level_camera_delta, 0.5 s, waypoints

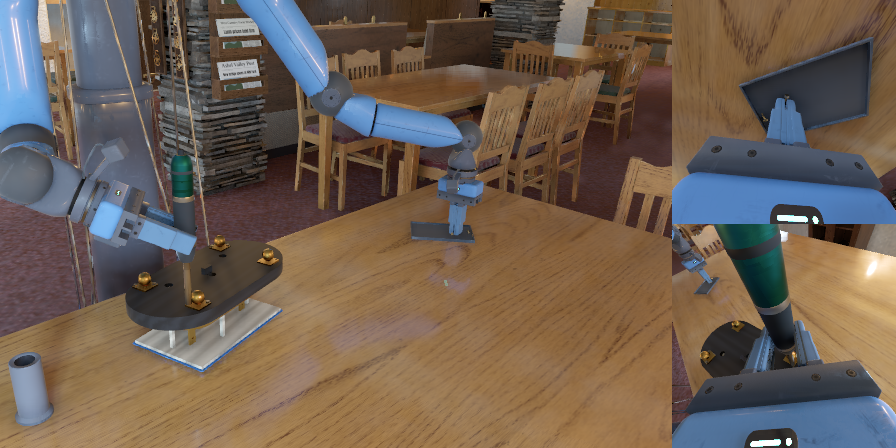R -203 357 796, 88 44 16, 18 0 -98, 30. L 307 558 1346, 1 100 -1, -82 1 57, 2. Base. Camera 573, 1 38 92, 100 -3 0

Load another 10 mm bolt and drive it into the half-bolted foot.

R499500501500500499470 L500503501499500501498 B500500500
